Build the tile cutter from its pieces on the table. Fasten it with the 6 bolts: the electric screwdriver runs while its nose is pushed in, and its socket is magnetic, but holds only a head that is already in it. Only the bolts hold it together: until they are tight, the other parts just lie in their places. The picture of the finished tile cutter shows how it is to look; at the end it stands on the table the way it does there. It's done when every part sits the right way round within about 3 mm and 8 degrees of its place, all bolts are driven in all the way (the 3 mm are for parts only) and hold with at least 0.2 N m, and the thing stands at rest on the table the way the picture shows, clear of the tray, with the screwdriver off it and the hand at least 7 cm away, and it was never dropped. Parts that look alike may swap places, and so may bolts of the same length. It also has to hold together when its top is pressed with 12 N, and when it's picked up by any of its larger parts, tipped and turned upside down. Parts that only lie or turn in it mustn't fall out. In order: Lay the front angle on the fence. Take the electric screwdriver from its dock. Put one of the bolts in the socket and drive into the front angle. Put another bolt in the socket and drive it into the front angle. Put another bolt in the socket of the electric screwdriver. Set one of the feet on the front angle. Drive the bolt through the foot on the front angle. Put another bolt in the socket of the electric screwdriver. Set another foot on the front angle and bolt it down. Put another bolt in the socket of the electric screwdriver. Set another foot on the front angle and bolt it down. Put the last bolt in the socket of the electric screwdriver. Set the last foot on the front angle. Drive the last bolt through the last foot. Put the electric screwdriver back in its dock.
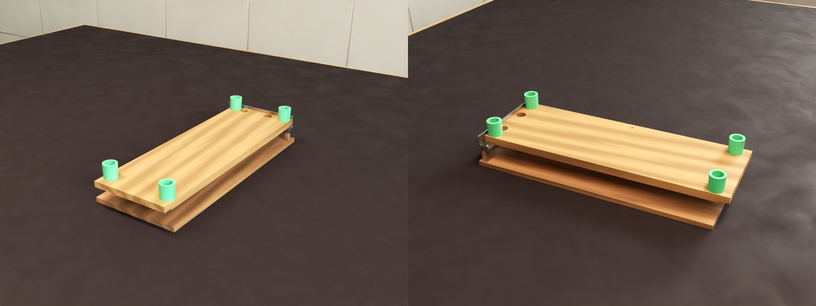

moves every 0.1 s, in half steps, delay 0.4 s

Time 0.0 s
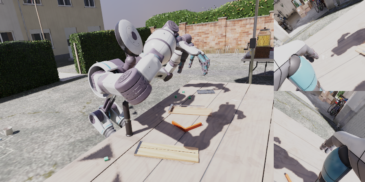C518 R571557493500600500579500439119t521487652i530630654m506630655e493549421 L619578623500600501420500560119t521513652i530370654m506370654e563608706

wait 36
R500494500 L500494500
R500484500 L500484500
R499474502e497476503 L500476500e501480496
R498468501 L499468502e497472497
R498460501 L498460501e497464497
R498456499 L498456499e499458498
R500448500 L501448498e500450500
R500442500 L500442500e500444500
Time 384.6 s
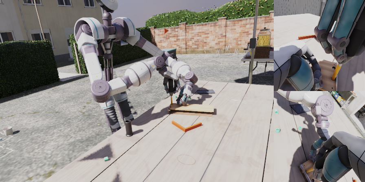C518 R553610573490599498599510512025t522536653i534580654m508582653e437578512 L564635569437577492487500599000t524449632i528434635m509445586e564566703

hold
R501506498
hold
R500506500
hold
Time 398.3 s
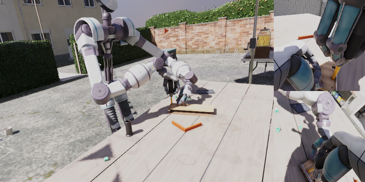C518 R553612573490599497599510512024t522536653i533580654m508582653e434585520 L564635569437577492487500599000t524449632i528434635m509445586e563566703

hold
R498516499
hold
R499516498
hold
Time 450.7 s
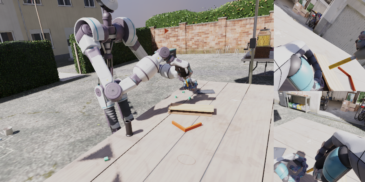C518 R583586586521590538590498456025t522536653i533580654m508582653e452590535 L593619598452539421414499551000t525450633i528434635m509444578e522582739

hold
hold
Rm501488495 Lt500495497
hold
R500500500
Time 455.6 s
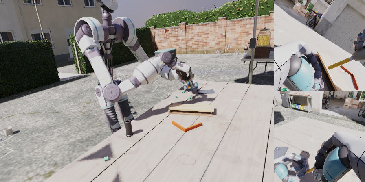C518 R585592586521588542590499457025t522535653i533579654m509582653e449592537 L594624600452538421414499551000t524450633i528434635m509445586e519585737

hold
hold
Rt504527491
hold
hold
Rt503527491
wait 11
Ri499489496
hold
hold
hold
hold
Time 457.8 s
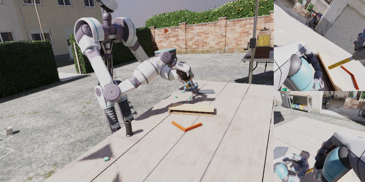C518 R585592586521588542590499457025t523535653i533579654m509582653e449591537 L594624600452539421414499551000t524450633i528434635m509445586e519584737

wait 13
L501498502
R496494499 L508494515
R496488499498500501500 L519488530502502499500
R496486501496500501500 L536486543512506493500
R496486501 L551486549520510487500
R496490501498502501500 L559486549526512482500
R496488499498502501500 L558488545529514479500e566436522
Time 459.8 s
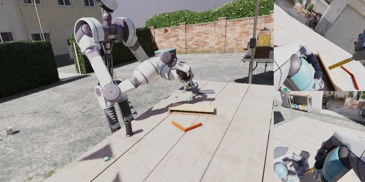C518 R584591586521588542590499457025t523535653i534579653m509582653e449592537 L595623602452538421414499551000t524450633i528434635m509445586e519584737

R494486498496500499500 L559488543529514477500
R494484498496500499500e503492490 L559490543527514476500
R496484501 L556494544527514476500
R496482501498500501500 L558494545528514474500
R496484499498502501500 L557498542528516474500
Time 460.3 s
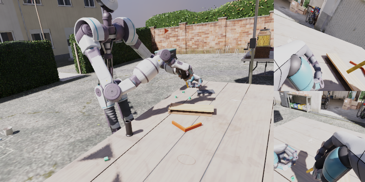C518 R583588586520589540590499456025t523535653i534579653m509582653e451591537 L608621614452558434419500558000t524450633i528434635m509445586e532571743

R496484499496502501500 L557496542526516474500
R496484499 L557498542524514471500
R496482499496500501500 L556500544524514471500
R496484501 L554512544524514471500
R494484500498500499500 L558526545522514471500e519484493
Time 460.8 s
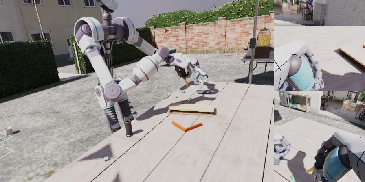C518 R582585586521590537590498456025t523535653i534579653m509582653e452589535 L624620627461582457428501569000t524450633i528434635m509445586e545559744

R494486500498500499500 L556546544521514470500
R496486499496502501500 L554558544521514470500
R496486499 L542570536518510474500
R496486499 L530572527512508480500
R496486499498500499500 L513562514505504489500
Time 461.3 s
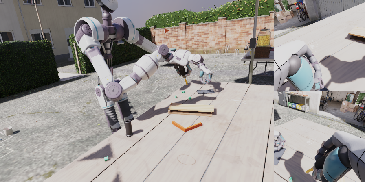C518 R581581586521591535589496455025t523535653i534579653m509582653e453588535 L640624639480596481438503579000t524450633i528434635m509445586e551553743

R496488499 L505544504
R496490499498500501500 L500524500501500496500
hold
hold
hold
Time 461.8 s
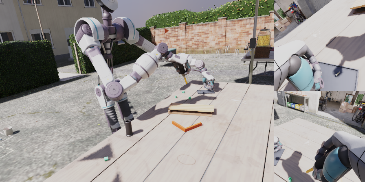C518 R580578586521592533589496455025t523535653i534579653m509582653e454587534 L651641648498600494446504584000t524450633i528434635m509445586e551559737

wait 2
L500502500
L500504500
L498506499
L498506499
L500500500
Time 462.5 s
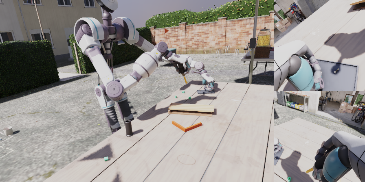C518 R580577586521593532589496455025t523535653i534579653m509582653e455587534 L651644648499600494447505584000t524450633i528434635m509445586e551560736

hold
L500500500
hold
hold
hold
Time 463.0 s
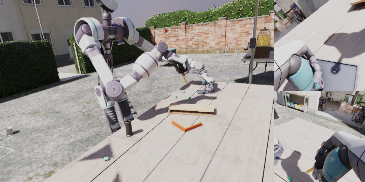C518 R579577586521593532589496455025t523535653i534579653m509582653e455587534 L651645648499600494446505584000t524450633i528434635m509445586e551561736

hold
Li500501500
Lt500499500i500501500
L500500500499500502500t500501500i500499500
hold
Lt500502500i500498500
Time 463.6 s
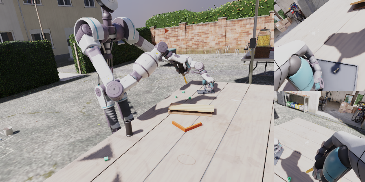C518 R580577586521593532589496455025t523535653i534579653m509582653e455587534 L651645648499600494446505584000t524450633i528434635m509445586e551561736

Lt500502500
Lt500505500i499495500m500500502
Li499495500m500500504
Lt500504500m500500505
Lm500501504
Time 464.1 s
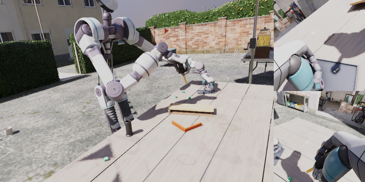C518 R580577586521593532589496455025t523535653i534579653m509582653e455587534 L651645649498600494446504584000t524451633i528432635m509445586e551561735

Lt500502500i500498500m500500502
Lt500502500m500500502
hold
hold
L499496502
L505482505
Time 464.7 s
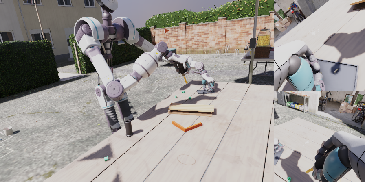C518 R580577586521593532589496455025t523535653i534579653m509582653e455587534 L651645648498600494446504584000t524457633i527426635m509446592e551561735

L511470507
L512466508
L509474506
L505486504
Rm499487495
hold
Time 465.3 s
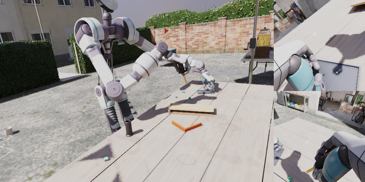C518 R580577586521593532589496455025t523535653i534579653m509582653e455587534 L652641649499600494446504584002t524458633i527426635m509446593e551559737

hold
hold
hold
hold
hold
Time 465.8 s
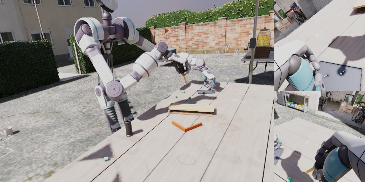C518 R580577586521593532589496455025t523535653i534579653m508582653e455587534 L653638650498600494446504584002t524458633i527426635m509446593e552558737

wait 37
Rm501488495
hold
Rt502527491
hold
hold
hold
hold
hold
